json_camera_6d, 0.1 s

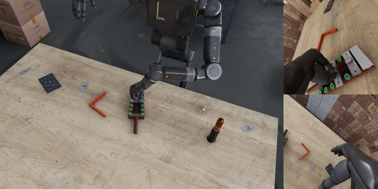R -268 -410 1127, 0 64 77, -40 71 -58, 96, tips 15 -12 123, 21 106 124, 4 106 125, -13 107 122, -28 104 102. L -28 25 1308, 1 76 66, 100 -2 1, 0, tips 16 -34 125, 16 -53 126, 6 -44 66, -10 -41 59, -21 -41 53. Base. Camera 1083, 1 -64 -77
{"right": {"position": [-0.268, -0.410, 1.127], "rotation": [0.915, 0.314, -0.252, -0.403, 0.705, -0.583], "gripper": 0.096, "thumb": [0.015, -0.012, 0.123], "index": [0.021, 0.106, 0.124], "middle": [0.004, 0.106, 0.125], "ring": [-0.013, 0.107, 0.122], "little": [-0.028, 0.104, 0.102]}, "left": {"position": [-0.028, 0.025, 1.308], "rotation": [-0.020, -0.655, 0.755, 1.000, -0.023, 0.007], "gripper": 0.000, "thumb": [0.016, -0.034, 0.125], "index": [0.016, -0.053, 0.126], "middle": [0.006, -0.044, 0.066], "ring": [-0.010, -0.041, 0.059], "little": [-0.021, -0.041, 0.053]}, "base": [0.000, 0.000, 0.000]}

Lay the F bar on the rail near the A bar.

{"right": {"position": [-0.269, -0.410, 1.127], "rotation": [0.915, 0.314, -0.252, -0.403, 0.705, -0.583], "gripper": 0.096, "thumb": [0.015, -0.012, 0.123], "index": [0.021, 0.106, 0.124], "middle": [0.004, 0.106, 0.125], "ring": [-0.013, 0.107, 0.122], "little": [-0.028, 0.104, 0.102]}, "left": {"position": [-0.028, 0.025, 1.308], "rotation": [-0.020, -0.655, 0.755, 1.000, -0.023, 0.007], "gripper": 0.005, "thumb": [0.016, -0.030, 0.124], "index": [0.015, -0.063, 0.126], "middle": [0.006, -0.044, 0.067], "ring": [-0.010, -0.041, 0.060], "little": [-0.021, -0.040, 0.054]}, "base": [0.000, 0.000, 0.000]}
